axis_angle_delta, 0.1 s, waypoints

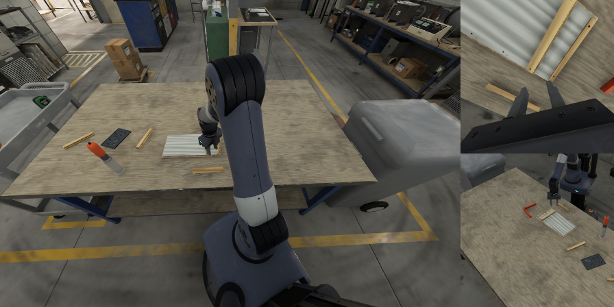R 495 -1 70, 0 1 -100, 43 -90 -1, 39. Base. Camera 9 122 688, 55 -25 -80, -42 -91 0

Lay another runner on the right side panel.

position: -2.5 2.0 0.2; rotation: 0.00 0.01 1.00 19.3; gripper: 4.5
base: 0.0 -0.1 0.0
